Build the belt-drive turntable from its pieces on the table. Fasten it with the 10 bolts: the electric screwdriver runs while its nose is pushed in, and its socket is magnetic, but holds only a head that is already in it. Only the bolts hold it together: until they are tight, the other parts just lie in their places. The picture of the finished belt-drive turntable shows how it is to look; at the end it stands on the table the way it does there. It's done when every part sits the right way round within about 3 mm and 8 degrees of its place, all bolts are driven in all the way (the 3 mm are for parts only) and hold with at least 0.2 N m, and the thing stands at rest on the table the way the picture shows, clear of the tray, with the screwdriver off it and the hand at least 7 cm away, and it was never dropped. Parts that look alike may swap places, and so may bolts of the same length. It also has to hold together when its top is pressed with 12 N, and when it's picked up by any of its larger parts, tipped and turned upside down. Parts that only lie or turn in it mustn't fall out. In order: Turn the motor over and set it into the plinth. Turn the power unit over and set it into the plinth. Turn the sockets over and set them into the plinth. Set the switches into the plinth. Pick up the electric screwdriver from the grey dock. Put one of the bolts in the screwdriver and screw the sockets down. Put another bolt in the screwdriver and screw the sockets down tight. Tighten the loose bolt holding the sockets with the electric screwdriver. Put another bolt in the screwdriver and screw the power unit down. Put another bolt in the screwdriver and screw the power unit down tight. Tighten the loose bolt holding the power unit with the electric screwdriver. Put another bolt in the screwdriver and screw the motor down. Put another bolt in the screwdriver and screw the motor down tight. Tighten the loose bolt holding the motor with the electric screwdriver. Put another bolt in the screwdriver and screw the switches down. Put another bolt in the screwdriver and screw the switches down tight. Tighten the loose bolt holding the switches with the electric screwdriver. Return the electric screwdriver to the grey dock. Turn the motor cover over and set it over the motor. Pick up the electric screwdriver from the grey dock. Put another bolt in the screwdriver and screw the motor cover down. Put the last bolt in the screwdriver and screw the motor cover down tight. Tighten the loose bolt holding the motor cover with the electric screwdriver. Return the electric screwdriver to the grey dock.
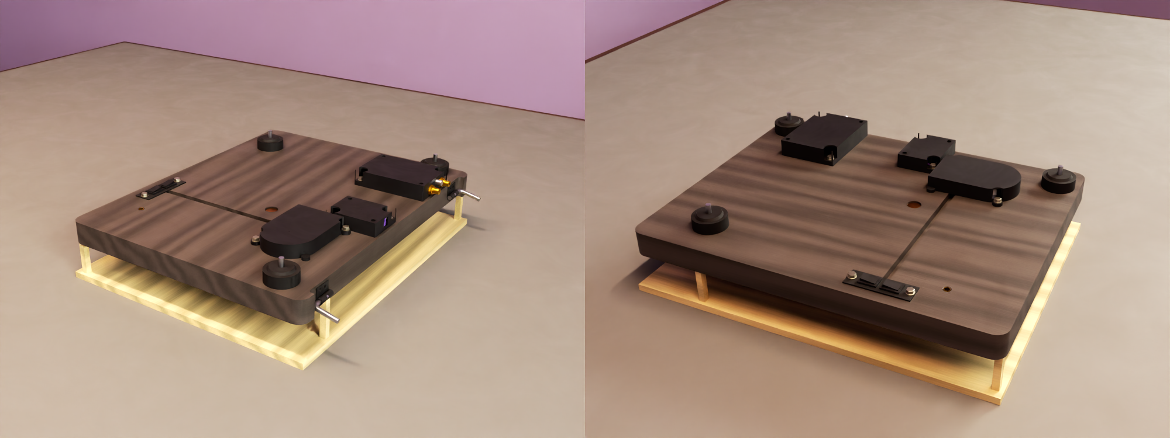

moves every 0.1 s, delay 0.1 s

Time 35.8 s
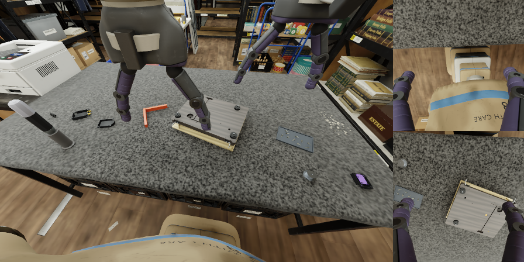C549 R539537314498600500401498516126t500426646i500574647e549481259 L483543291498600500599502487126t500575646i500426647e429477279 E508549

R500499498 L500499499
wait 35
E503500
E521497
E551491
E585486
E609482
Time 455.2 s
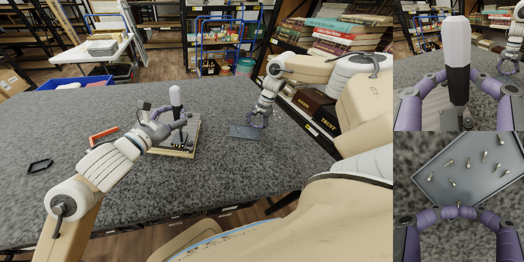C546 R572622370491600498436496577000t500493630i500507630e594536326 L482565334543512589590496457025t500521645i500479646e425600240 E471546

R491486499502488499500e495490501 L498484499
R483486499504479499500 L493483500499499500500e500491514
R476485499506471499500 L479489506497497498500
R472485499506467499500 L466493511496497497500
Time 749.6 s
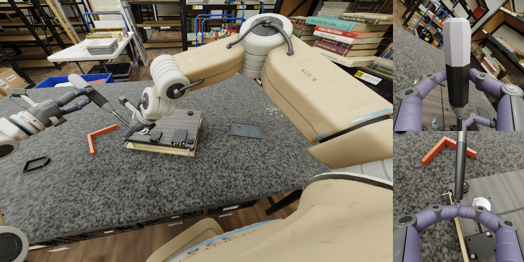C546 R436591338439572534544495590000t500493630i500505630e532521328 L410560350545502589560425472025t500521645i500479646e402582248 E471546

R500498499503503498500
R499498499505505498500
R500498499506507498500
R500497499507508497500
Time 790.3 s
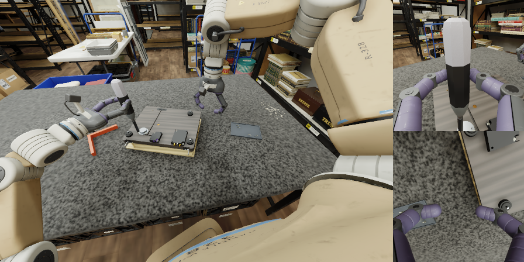C546 R512586359496600500414496552044t500469630i500530631e555505326 L433568351543504590590496457025t500521645i500480646e412593243 E471546

hold
hold
L500499498
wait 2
L500498499
hold
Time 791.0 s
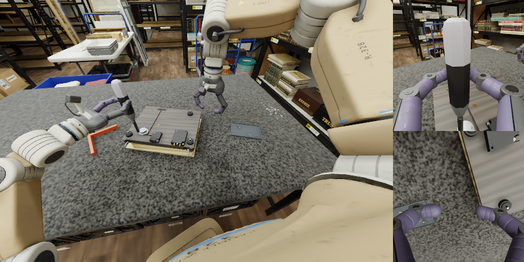C546 R512586359496600500414496552044t500469630i500530631e555505326 L433568351543504590590496457025t500521645i500480646e413593243 E471546

hold
hold
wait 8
L500497498
hold
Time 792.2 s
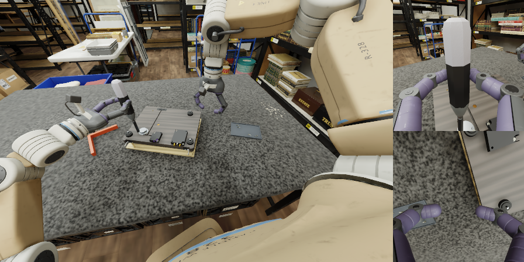C546 R512586359496600500414496552044t500469630i500530631e554505326 L433568351543504590590496457025t500521645i500480646e413593243 E471546

L501497499
hold
hold
hold
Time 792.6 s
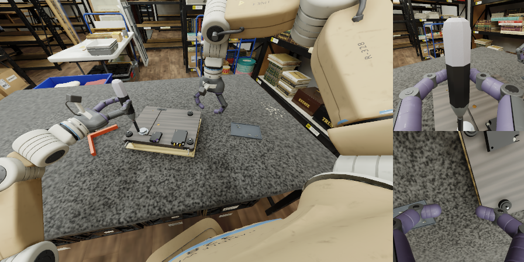C546 R512586359496600500414496552044t500469630i500530631e554505326 L434568352543504590590496457025t500521645i500480646e413593243 E471546

hold
L500498498
L500499498
hold
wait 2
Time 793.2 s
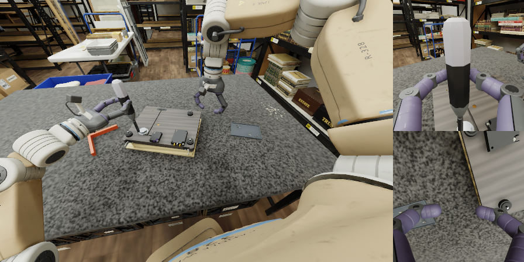C546 R512586359496600500414496552044t500469630i500530631e554505326 L434568351543504590590496457025t500521645i500480646e413593243 E471546

hold
hold
hold
hold
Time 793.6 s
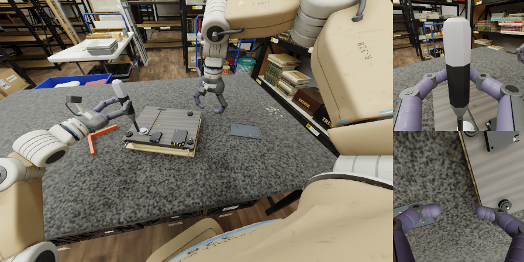C546 R512586359496600500414496552044t500469630i500530631e554505326 L434568351543504590590496457025t500521645i500480646e413593243 E471546

hold
hold
hold
hold
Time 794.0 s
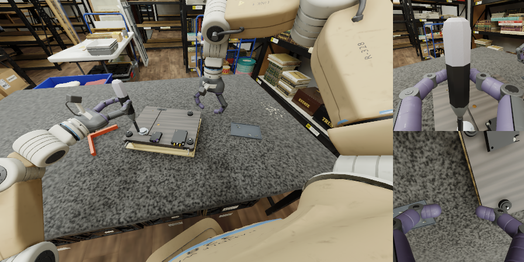C546 R512586359496600500414496552044t500469630i500530631e554505326 L434568351543504590590496457025t500521645i500480646e413593243 E471546

hold
hold
L500500498
L500501498
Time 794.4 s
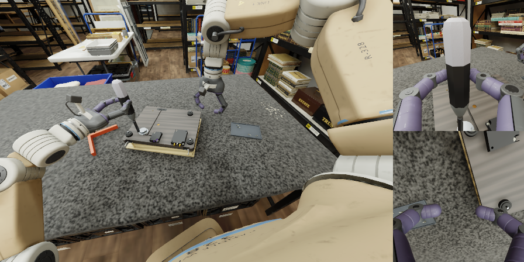C546 R512586359496600500414496552044t500469630i500530631e554505326 L434568351543504590590496457025t500521645i500480646e413593243 E471546

L499502499
L499503499
hold
L500502499
